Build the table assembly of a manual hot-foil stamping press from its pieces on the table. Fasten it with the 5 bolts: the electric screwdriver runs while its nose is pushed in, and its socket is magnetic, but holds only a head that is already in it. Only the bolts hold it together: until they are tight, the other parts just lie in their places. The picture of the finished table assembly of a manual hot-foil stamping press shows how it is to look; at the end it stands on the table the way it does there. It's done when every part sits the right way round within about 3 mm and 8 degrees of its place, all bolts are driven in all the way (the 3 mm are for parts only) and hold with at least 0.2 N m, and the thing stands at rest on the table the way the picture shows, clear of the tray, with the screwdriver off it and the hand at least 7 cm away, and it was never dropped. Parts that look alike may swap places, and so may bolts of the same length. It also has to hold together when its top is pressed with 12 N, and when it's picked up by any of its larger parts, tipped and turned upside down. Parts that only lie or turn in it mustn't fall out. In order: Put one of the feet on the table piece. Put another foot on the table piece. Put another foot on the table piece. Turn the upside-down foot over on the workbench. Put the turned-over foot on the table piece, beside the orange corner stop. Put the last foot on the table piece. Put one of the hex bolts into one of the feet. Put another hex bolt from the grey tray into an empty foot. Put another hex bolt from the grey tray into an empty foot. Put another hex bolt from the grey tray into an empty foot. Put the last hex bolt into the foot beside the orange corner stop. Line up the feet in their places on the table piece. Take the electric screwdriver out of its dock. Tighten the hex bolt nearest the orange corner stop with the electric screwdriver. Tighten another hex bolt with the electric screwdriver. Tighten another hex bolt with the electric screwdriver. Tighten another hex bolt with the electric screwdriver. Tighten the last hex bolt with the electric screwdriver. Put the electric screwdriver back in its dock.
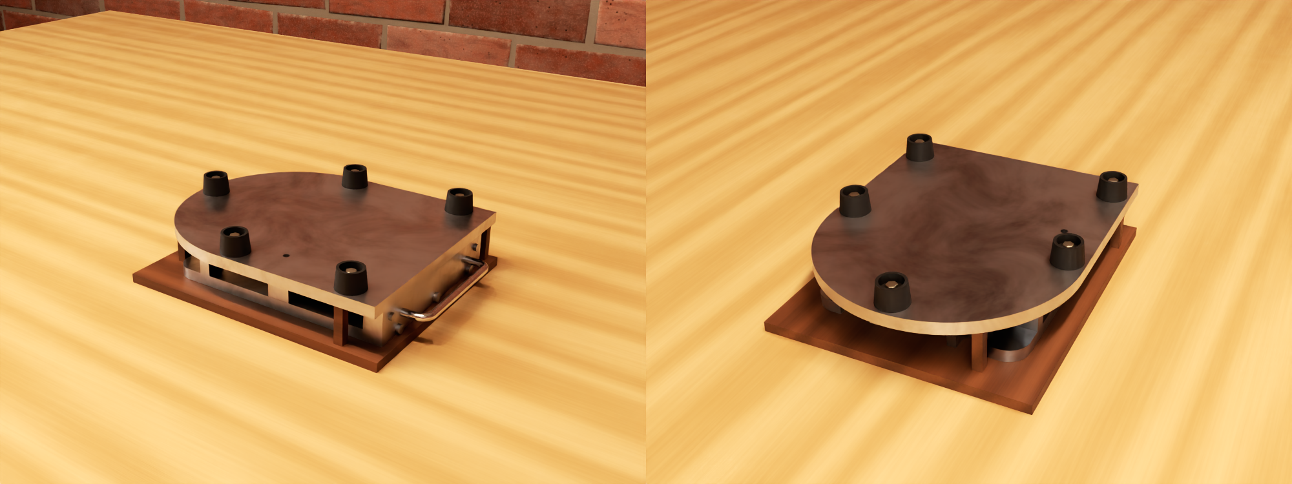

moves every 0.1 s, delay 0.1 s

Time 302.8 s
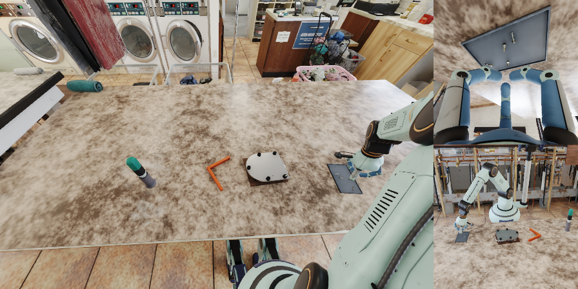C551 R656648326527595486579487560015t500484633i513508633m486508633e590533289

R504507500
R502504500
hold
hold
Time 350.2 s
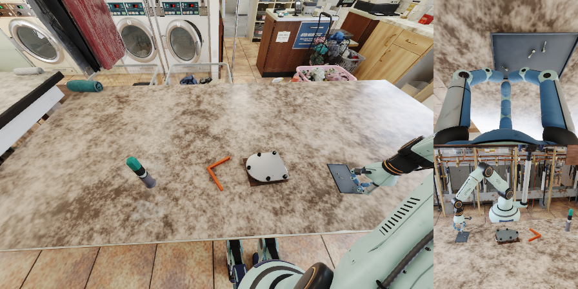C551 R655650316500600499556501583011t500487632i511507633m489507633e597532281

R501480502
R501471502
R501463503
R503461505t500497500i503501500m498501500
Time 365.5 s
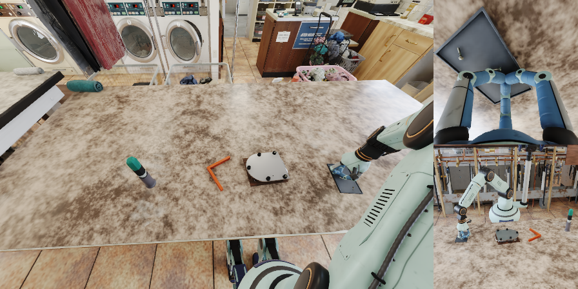C551 R647658334500600499460501591000t500492633i506503632m493504632e596540291

R504501502
R503501501
hold
hold
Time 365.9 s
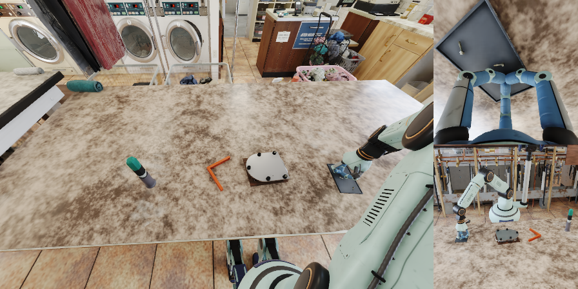C551 R649658335500600499460501591000t500492633i506503632m493504632e597541291

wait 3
Ri499500500m502499499
Rt500501500i500501500m501500500
Rt500492500i507504501m494504500
Ri508505501
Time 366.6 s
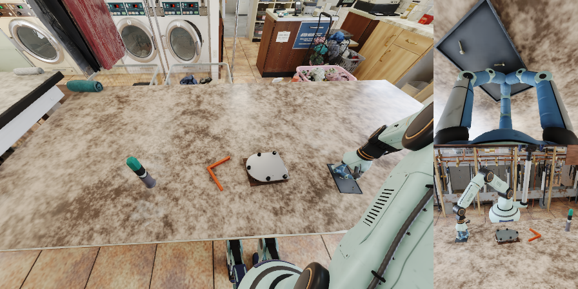C551 R649658335500600499460501591003t500490633i508504632m492505632e597541291

hold
Rt500498500i505503501
Ri504502501
hold
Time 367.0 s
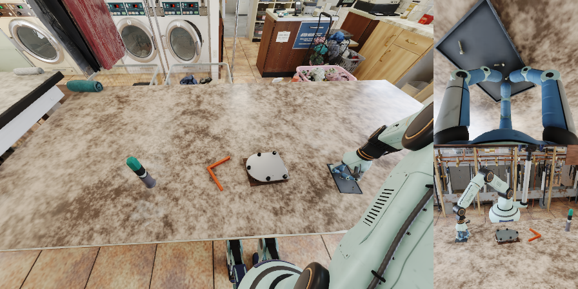C551 R649658335500600499460501591016t500484633i515509632m487508632e597541291

hold
Ri501500500
Ri500500501
Ri499499500
hold
Ri499499500
Ri499500500
R500498500i499500500
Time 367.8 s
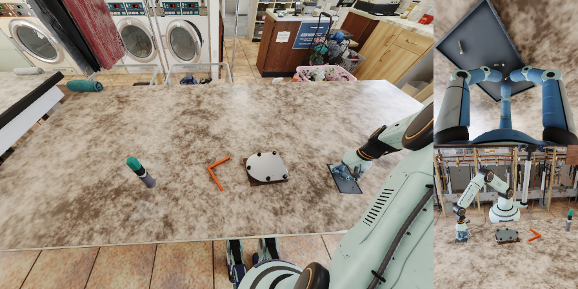C551 R649658335500600499460501591016t500484633i515508633m487508632e597541291

R500494501i499500500
R500489501
R501485503500500502500
R502485504501500505500
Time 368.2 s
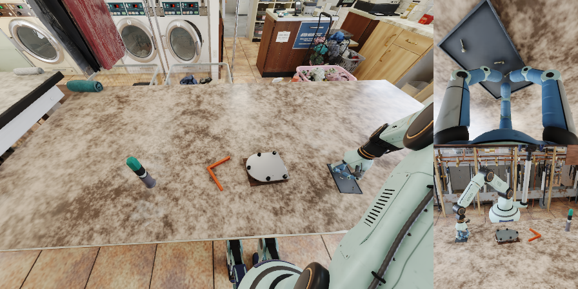C551 R649654335500600499460501591016t500484633i514508632m487508632e596539290

R503490504501500508500
R503495504501500511500
R504499504501500513500
R504500504501500513500
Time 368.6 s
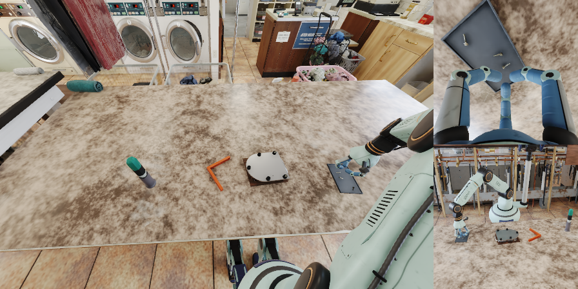C551 R650650337487599501460494591016t500484633i514508632m487508632e602543290

R502501504501500511500
R501501502501500508500
R501500501501500506500
R501500501501500504500
